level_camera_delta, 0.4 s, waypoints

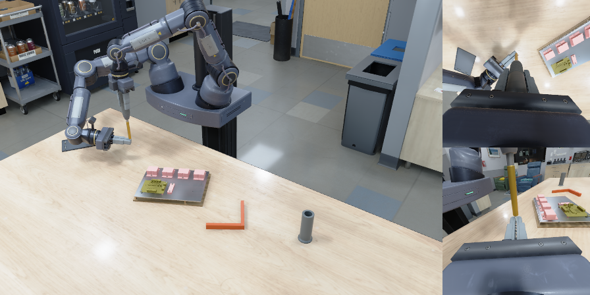R -405 910 1459, 99 13 -4, -4 0 -100, 2. L -396 738 1455, -2 100 0, 68 1 -73, 31. Base. Camera 1007, -1 54 84, 100 2 0

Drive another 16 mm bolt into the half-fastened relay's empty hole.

R500498500500500499498 L501508500500500500469 B500500500
